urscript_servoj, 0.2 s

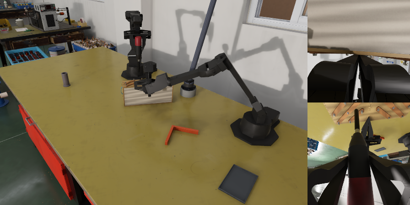R joints 57 -25 112 -2 44 2, 271 -153 310, 43 63 -65, -83 56 -1, 36. L joints 50 40 74 77 72 -109, 273 -74 135, -58 -75 -31, 79 -61 -1, 0. Camera 1002 781 664, -58 -64 -50, -74 67 1
servoj([0.9932, -0.4370, 1.9491, -0.0277, 0.7691, 0.0278]) # right
rq_move(117) # right
servoj([0.8685, 0.6977, 1.2882, 1.3496, 1.2591, -1.9092]) # left
rq_move(255) # left

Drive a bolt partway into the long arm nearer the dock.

servoj([1.0194, -0.4192, 1.9512, -0.0147, 0.7403, 0.0122]) # right
rq_move(155) # right
